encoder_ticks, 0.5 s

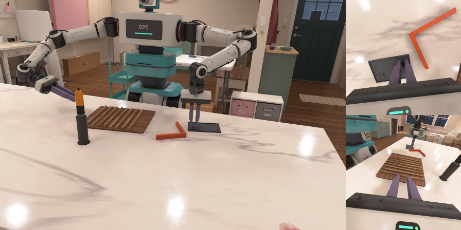R joints 70 54 -96 63 -26 83 -114, 450 -230 97, -22 87 -44, 97 24 0, 25. L joints 84 70 -108 111 -99 70 55, 381 347 17, -4 -1 -100, 22 -98 0, 13. Torso joints 343. Base. Camera 1454 561 495, -89 -26 -37, -30 95 4
2844,2665,959,2765,1750,2991,748,25,3006,2842,817,3306,923,2844,2674,13,343,0,0,2048

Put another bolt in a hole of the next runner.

2844,2665,959,2765,1750,2991,748,25,3002,2834,819,3292,925,2841,2668,13,343,0,0,2048
